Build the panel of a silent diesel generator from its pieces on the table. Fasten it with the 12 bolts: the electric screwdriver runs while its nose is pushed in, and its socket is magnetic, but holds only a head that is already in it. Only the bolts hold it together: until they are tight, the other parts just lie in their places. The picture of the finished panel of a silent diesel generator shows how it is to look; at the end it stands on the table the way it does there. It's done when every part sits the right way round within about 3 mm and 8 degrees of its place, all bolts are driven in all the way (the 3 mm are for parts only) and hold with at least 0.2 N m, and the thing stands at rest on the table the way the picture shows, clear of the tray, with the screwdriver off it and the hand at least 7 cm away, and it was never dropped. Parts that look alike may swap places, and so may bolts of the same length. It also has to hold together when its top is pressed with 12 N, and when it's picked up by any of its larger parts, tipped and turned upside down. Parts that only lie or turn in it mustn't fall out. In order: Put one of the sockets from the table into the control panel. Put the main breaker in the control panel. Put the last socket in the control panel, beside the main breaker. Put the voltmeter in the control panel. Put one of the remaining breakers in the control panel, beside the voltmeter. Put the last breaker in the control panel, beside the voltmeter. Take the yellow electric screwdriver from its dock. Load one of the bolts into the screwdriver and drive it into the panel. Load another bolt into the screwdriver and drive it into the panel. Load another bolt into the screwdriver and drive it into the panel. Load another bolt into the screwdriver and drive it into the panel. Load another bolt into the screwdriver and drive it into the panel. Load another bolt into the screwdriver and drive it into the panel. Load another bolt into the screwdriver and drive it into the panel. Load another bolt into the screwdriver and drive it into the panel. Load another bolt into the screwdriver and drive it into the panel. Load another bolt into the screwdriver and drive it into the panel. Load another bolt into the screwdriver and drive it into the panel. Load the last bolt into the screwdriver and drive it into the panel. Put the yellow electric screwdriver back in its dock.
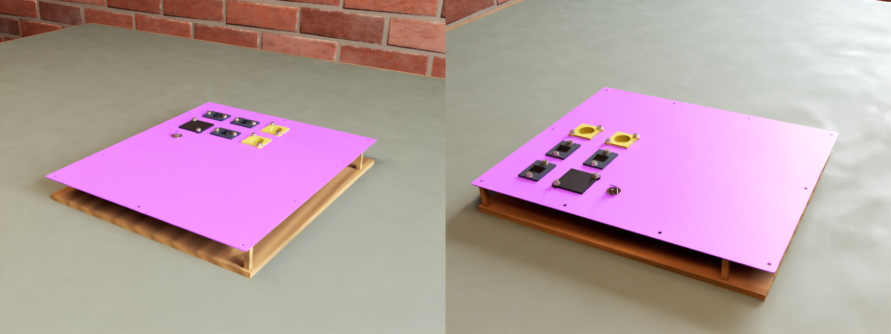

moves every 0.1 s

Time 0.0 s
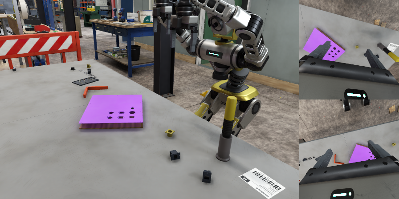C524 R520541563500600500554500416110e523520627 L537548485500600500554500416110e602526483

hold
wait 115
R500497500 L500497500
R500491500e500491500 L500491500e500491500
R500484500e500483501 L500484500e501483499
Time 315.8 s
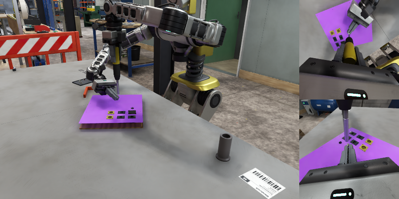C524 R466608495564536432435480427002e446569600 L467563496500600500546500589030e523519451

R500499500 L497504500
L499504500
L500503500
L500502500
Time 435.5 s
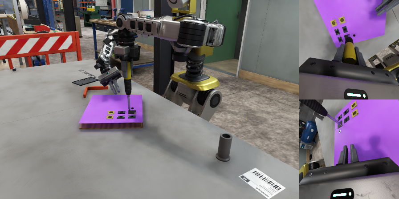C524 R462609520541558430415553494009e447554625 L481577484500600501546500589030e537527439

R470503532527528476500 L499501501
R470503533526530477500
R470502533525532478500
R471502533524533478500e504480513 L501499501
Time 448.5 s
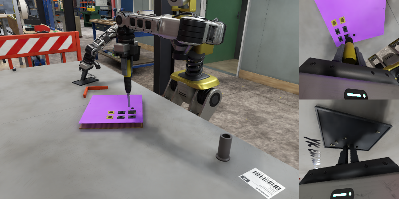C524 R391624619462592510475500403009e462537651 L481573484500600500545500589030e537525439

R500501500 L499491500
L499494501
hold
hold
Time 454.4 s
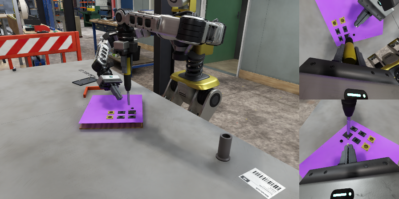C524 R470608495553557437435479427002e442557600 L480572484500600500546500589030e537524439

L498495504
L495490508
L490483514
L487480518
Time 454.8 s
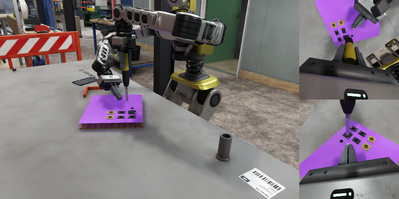C524 R470608495553557437435479427002e442557600 L477567488500600500546500589030e533522442

L486481519
L489485516
L493492510
L497497504
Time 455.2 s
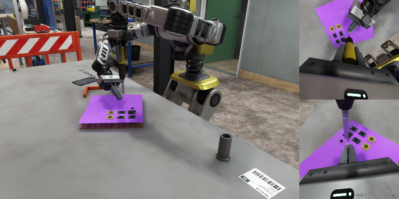C524 R470608495553557437435479427002e442557600 L474562494500600500546500589030e527519447

hold
hold
hold
hold
hold
L500499501
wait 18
L500500500
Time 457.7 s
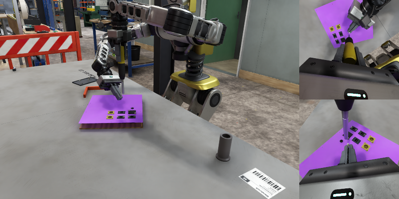C524 R470608495553557437435479427002e442557600 L473562494500600500546500589030e527519447

L497502501
L494504502
L493505503
L495506502
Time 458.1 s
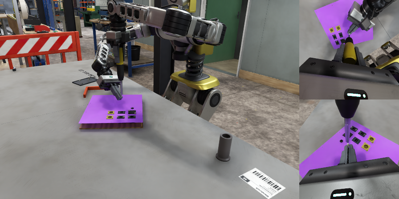C524 R470608495553557437435479427002e442557600 L471564495500600500545500589030e526519448

L497505501
L499503501
L500502501
L501502501
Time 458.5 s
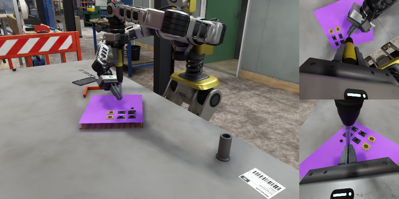C524 R470608495552557437435479427002e442557600 L471566495500600500546500589030e525520449

hold
L501501500
L501501500
R500498500500500498500
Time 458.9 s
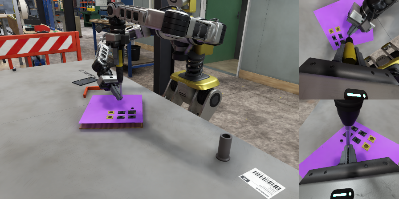C524 R470608495552557437435479427002e442557599 L471566495500600500545500589030e525520448

R501498500502500493500e501501497
R501498500504500488500
R502499500505500485500
R502499501505500486500
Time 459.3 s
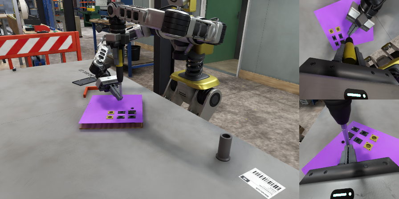C524 R471608495561552440433493426002e443559597 L471566495500600500545500589030e525520448

R501498501502500491500 L500501500
L500500500500495500500
L500501499500477500500
R500499500500500500500 L500501499500458500500
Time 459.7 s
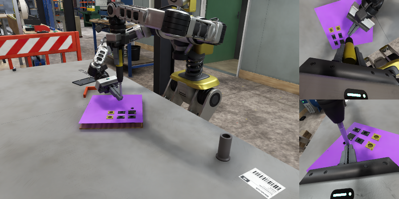C524 R471608495564549441432500426002e444561597 L471566495500600500540500592030e525520448

L500501499500449500500
L500500499500448500500
L500500499500448500500e502491501
R500499500 L500500499500457500500
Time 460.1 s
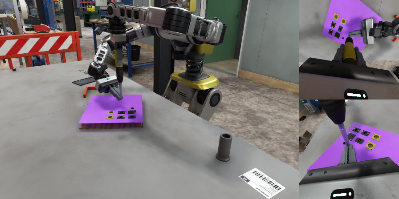C524 R471608495564549441432500426001e444561597 L471566495500600500460500591030e526517448

L500500500500494500500
L500500501500531500500
L500500501500549500500
L500500502500553500500
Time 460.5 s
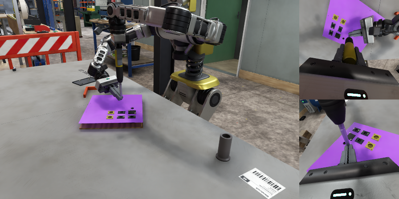C524 R471608495564549441432500426001e444561597 L471566495500600500483500599030e526518448

L500500502500553500500
L501500501500548500500
L501500501500529500500
hold
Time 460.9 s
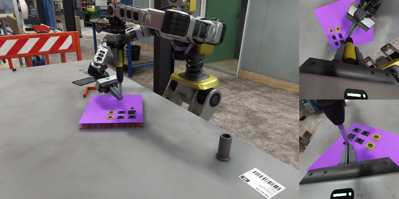C524 R471608495564549441432500426001e444561597 L471566495500600500545500589030e525520448

hold
hold
hold
hold
R500500500500500500514
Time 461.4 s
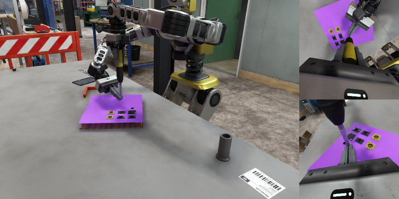C524 R471608495564549441433500426003e444561597 L471566495500600500545501589030e525520448

R500500500500500500511
hold
hold
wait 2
L500498500
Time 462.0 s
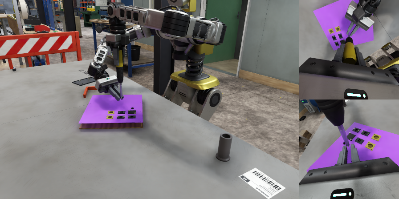C524 R471608495564549441433500426012e444561597 L471566495500600500545500589030e525520448

L500495500
L500492500
L500489500
L500490498
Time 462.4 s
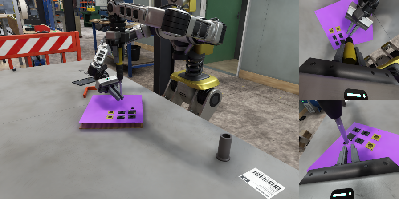C524 R471608495564549441433500426012e444561597 L471563495500600500545500589030e525519449

L499495494
L497502487
L494506478
L492509469
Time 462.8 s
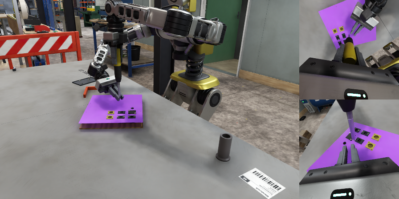C524 R471608495564549441432500426012e444561597 L469564488500600500545500589030e527520447

L491511461
L491513457
L492514459
L493515465
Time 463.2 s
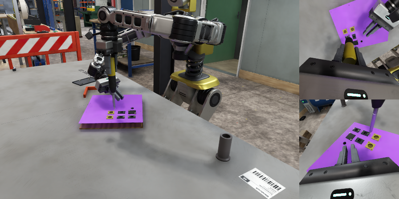C524 R471608495564549441432500426012e444561597 L465571471500600500545500589030e531524443

L495513474
L497511483500500500500
L498507492
L499504498
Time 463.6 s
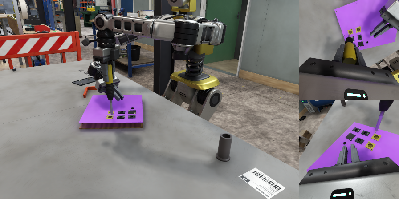C524 R471608495564549441432500426012e444561597 L464575465500600500545500589030e532527442

hold
hold
hold
hold
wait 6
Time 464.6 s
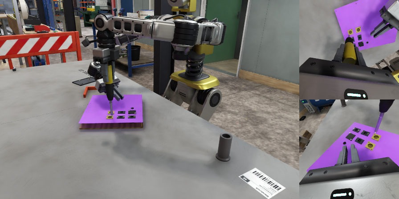C524 R471608495564549441433500426012e444561597 L464575465500600500545500589030e532527442

hold
hold
hold
hold
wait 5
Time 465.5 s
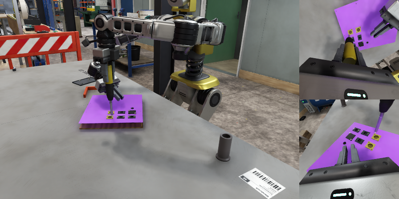C524 R471608495564549441433500426012e444561597 L464575465500600500545500589030e532527442

hold
hold
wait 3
L500500501
hold
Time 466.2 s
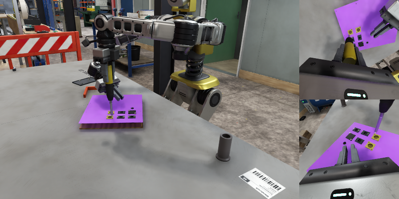C524 R471608495564549441433500426012e444561597 L464575465500600500545500589030e532527442

L500501501
L500501500
hold
L501500500
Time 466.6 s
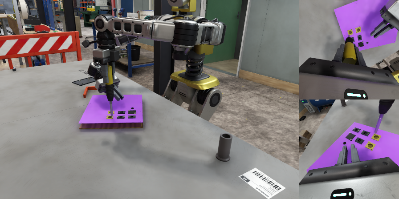C524 R471608495564549441433500426012e444561597 L464576465500600500545500589030e532527442

L501501500
hold
L501500499
L500499500
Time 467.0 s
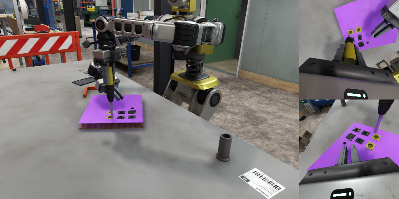C524 R471608495564549441433500426012e444561597 L464577465500600500545500589030e532528442

L499499501
L498499502
L500500501
hold
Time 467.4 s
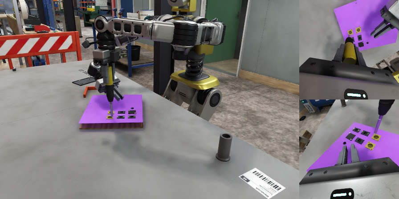C524 R471608495564549441433500426012e444561597 L464577465500600500545500589030e532527442

L500501500
hold
hold
L500499500
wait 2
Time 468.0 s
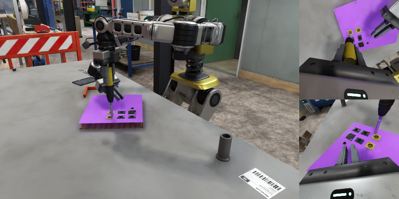C524 R471608495564549441433500426012e444561597 L464577465500600500545500589030e532528442

hold
R500500500500500500497
R498500504501500500500
R495501508503501501500 L500499500
R490501518507501502500 L500500500
